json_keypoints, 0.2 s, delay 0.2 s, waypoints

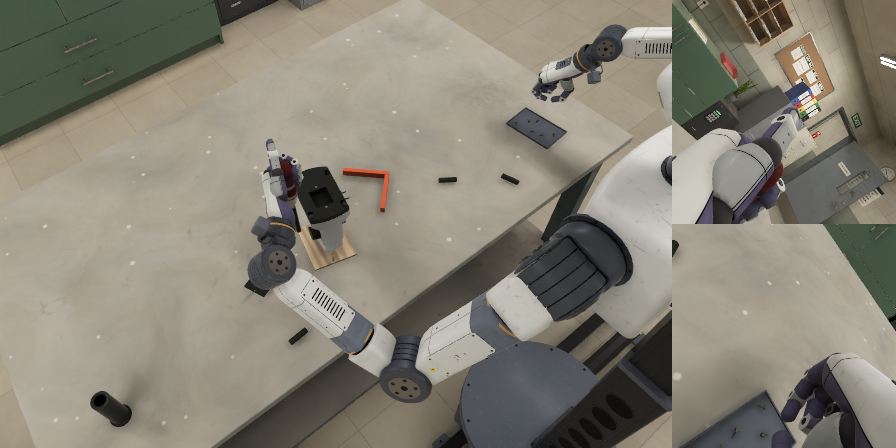R 524 -410 128, -3 -6 -100, 84 53 -6, 1, tips 18 35 107, 18 59 108, 6 44 74, -10 40 66, -21 39 60. L 539 357 416, 13 -98 17, -99 -14 -6, 0, tips 66 -95 79, 22 -44 81, 5 -43 79, -11 -39 75, -29 -49 76. Base. Camera -72 686 1165, 49 -30 -81, -59 -80 -6
{"right": {"points": [528.0, -402.5, 247.4, 514.9, -415.5, 128.4, 532.9, -404.2, 127.1], "thumb": [17.8, 34.9, 106.6], "index": [18.2, 59.1, 107.6], "middle": [6.2, 43.5, 74.0], "ring": [-9.8, 40.0, 66.2], "little": [-21.0, 39.4, 59.6]}, "left": {"points": [523.7, 474.3, 395.6, 528.9, 355.7, 415.7, 548.6, 358.5, 417.0], "thumb": [65.9, -95.2, 78.9], "index": [21.7, -43.7, 81.0], "middle": [5.0, -43.0, 79.1], "ring": [-11.1, -39.4, 74.7], "little": [-29.1, -49.0, 76.2]}, "base": [0.0, 0.0, 0.000]}

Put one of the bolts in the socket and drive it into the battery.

{"right": {"points": [542.7, -439.7, 204.7, 531.0, -445.7, 85.0, 549.2, -437.6, 84.5], "thumb": [17.9, 35.0, 106.6], "index": [18.0, 59.3, 107.6], "middle": [6.0, 43.6, 73.4], "ring": [-9.8, 40.0, 66.3], "little": [-21.5, 39.5, 59.3]}, "left": {"points": [533.1, 418.7, 402.5, 527.0, 300.2, 422.6, 547.0, 301.0, 423.9], "thumb": [63.6, -96.3, 79.7], "index": [21.7, -43.3, 77.4], "middle": [5.0, -43.6, 75.1], "ring": [-11.4, -41.1, 72.3], "little": [-29.4, -48.6, 74.8]}, "base": [0.0, 0.7, 0.000]}
